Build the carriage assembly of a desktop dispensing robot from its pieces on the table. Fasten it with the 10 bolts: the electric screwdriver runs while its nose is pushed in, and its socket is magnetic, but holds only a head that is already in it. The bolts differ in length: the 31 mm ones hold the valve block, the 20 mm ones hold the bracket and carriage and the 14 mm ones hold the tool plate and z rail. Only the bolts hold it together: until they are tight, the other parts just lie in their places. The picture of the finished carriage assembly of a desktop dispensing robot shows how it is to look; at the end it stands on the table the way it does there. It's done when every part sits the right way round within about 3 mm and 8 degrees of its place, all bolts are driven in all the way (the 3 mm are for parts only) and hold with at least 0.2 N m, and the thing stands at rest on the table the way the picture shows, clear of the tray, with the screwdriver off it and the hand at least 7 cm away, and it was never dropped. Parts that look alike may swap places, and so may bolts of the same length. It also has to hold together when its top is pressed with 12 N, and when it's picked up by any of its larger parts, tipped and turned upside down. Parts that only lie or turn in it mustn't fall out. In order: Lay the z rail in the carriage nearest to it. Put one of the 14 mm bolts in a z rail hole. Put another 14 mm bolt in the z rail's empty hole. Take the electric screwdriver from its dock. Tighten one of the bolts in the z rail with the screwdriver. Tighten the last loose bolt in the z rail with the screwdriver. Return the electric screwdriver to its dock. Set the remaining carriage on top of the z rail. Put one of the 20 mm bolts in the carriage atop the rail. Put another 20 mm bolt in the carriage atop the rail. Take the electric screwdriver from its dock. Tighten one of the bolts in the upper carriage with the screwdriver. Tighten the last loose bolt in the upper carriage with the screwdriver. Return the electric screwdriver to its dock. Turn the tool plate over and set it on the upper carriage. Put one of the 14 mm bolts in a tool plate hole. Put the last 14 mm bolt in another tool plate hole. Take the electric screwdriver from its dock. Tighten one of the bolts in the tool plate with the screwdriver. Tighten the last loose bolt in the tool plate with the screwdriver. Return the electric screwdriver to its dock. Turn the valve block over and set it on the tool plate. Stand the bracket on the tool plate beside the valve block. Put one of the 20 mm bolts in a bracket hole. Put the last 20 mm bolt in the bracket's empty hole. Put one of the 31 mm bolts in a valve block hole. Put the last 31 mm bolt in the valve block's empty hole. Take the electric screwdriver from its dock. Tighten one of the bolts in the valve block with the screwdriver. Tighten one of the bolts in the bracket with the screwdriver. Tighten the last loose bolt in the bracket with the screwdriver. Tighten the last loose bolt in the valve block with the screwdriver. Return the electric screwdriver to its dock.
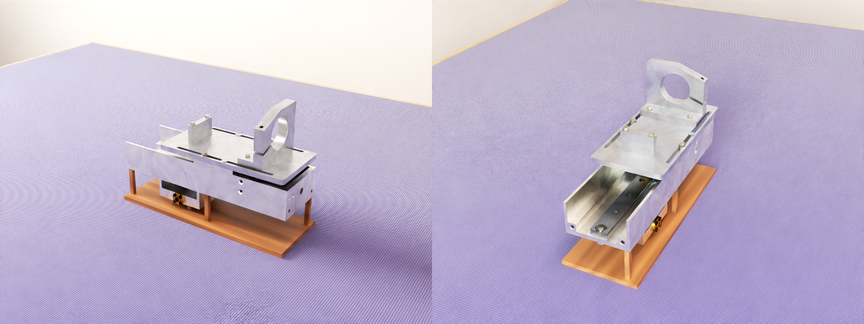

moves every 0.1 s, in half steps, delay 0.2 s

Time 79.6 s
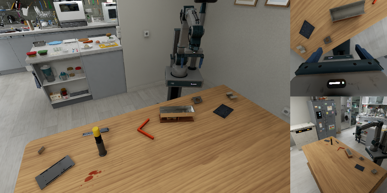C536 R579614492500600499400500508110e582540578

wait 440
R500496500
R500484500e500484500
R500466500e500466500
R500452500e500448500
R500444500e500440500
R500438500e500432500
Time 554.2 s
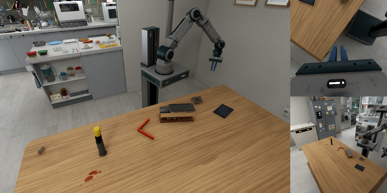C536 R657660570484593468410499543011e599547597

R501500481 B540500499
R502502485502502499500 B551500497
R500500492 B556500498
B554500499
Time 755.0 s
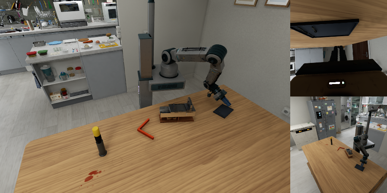C536 R664685475559549436572503569006e608583473

R535414482462458519500
R529416484458456520500
R523420484458456520500
R512422484456454522500
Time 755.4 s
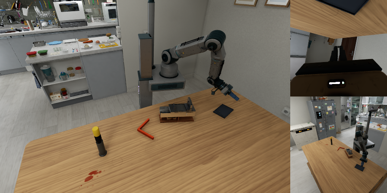C536 R672667471570543443549529582006e604565480

R502426483454454523500
R492430486454454521500
R486436485454456521500
R478440487452456521500
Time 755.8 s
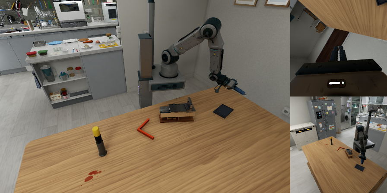C536 R674652468580538454515561578006e597549488

R470446487452456521500
R459452486452456521500
R452460484452456521500
R446468484452454521500
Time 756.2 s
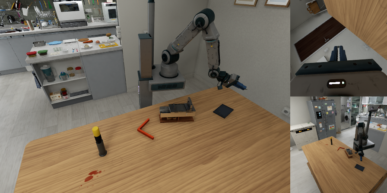C536 R669640466587538468483583553006e586538494

R441476483452454521500
R437482482451454519500
R436486484453454519500
R433492483453454519500
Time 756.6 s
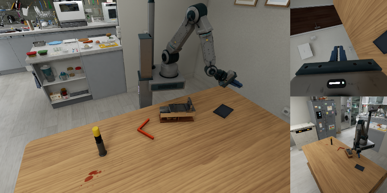C536 R657634463588543482459590513006e575531498

R431494483453454519500
R427498484453454519500
R427500484455452518500
R426502487458452520500
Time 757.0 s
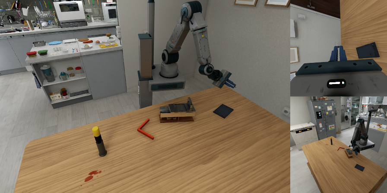C536 R643632459586551495450581468006e568528500

R425502485458452520500
R425498489459450517500
R419496491459450517500
R414498494461450517500
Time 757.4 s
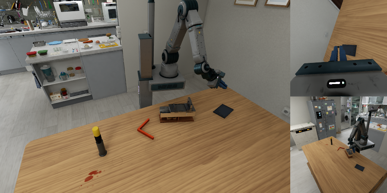C536 R628632457578562505458558430006e563526503

R413500499463450516500
R413502501465448516500
R411506499467448517500
R407512502471448516500
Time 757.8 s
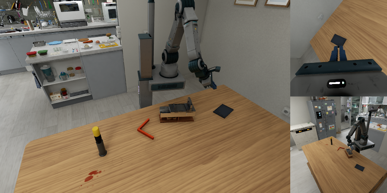C536 R610632456567573512482532407006e559524506

R404520505473450516500
R401528508475450513500
R404540513476450513500e484498488
R412554520479452514500
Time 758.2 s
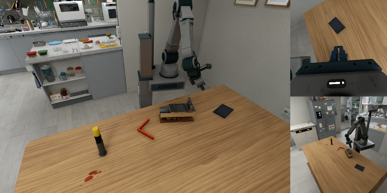C536 R593635456555582517511513402006e556523507

R429570529483456513500
R449582541487462512500
R471586539490474509500
R489582522495488503500e496528445
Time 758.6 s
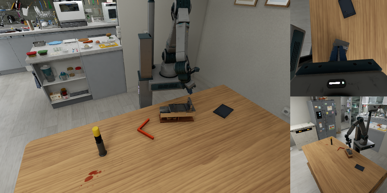C536 R575645460541589520543501410006e554524503

R497570505
R497552497500500500500
R498530499
R500512500
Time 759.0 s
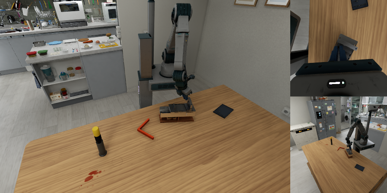C536 R571663464535591521553499415006e553529493

hold
hold
hold
hold
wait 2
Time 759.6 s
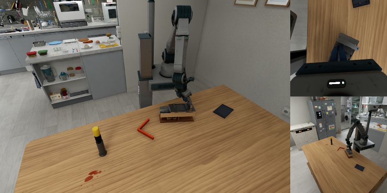C536 R571666464535591521553499415006e553532489

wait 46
R500506500
R498508501
R499508502
R499506502
R501506502
R501506502
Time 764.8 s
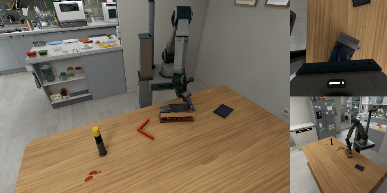C536 R570667464535591521553499415006e553532488

hold
hold
R502500499
hold
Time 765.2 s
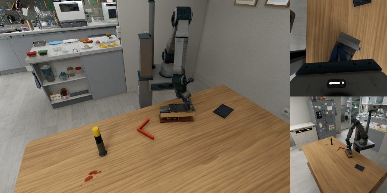C536 R570668465535591521553499415006e553533488

R501500502
hold
R496500501
hold
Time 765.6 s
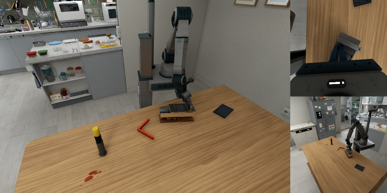C536 R571668465535591521553499415006e553533488

R498500499
R501500498
hold
R503500497
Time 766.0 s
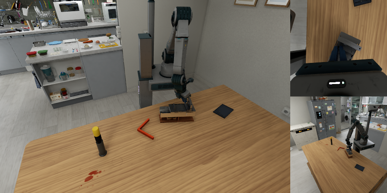C536 R570668465535591521553499415006e553533488

R502500499
R502500501
R501500504
R499500504
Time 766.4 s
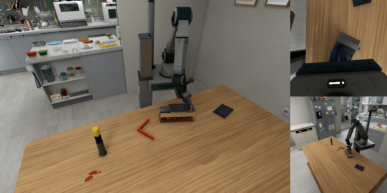C536 R571668464535591521553499415006e553533487

R498500501
hold
hold
hold
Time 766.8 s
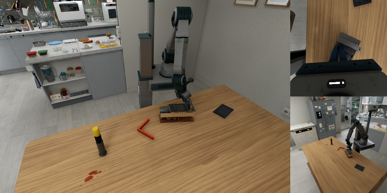C536 R571668465535591521553499415006e553533487

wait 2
Re623516504
hold
R505498495
hold
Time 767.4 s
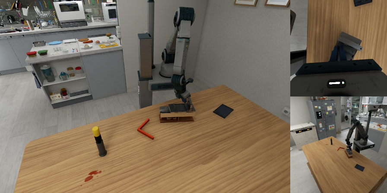C536 R570669466535591522553500415006e557534487

hold
hold
hold
hold
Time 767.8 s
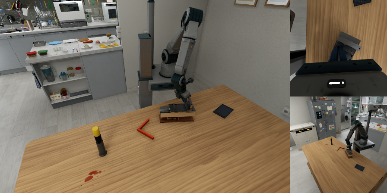C536 R570668465535591521553499415006e569535488

hold
hold
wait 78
R500494500
R498484501
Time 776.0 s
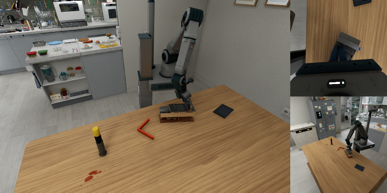C536 R571668465535591521553499415006e569535488

R499478502500510500500
R499478502498526501500
R500482500498536501500
R500486500500536500500
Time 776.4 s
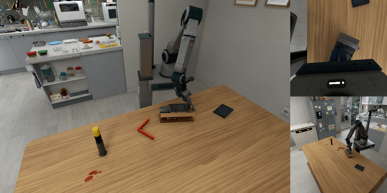C536 R570666465536591520551499414006e568533490

R499498498502526499500
R499512498500514500500
R501516498500504500500
hold
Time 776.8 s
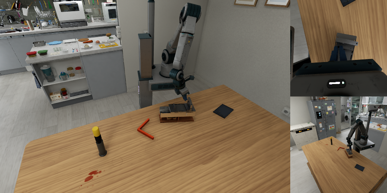C536 R570663465539591511529499404006e566530494

hold
hold
hold
hold
hold
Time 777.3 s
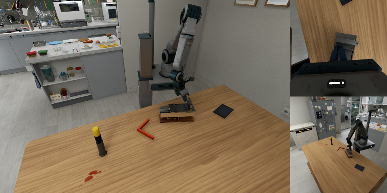C536 R570665465539591511529499404006e567532492

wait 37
R499506502
R499510502
R501510502
R501506502
R501506502
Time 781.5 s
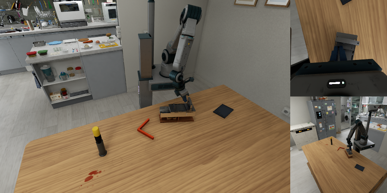C536 R570666465539591511529499404006e567532491

R499508502
hold
R500500500
R502498499
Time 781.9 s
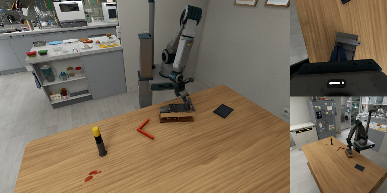C536 R570668465539591511529499404006e567533490

hold
R501502502
R499500502
hold
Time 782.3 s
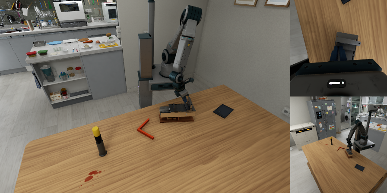C536 R571668465539591511529499404006e567533490

R498500499
hold
R499500496
hold
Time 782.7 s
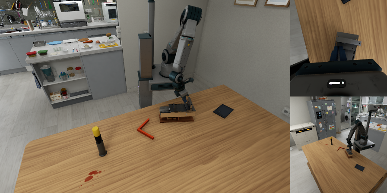C536 R570668465539591511529499404006e567533490

R502500499
R504502501
R503500503
hold
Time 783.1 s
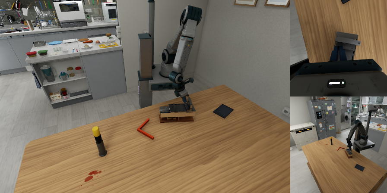C536 R570668465539591511529499404006e567533490

R499500502
R498502501
hold
R499500498
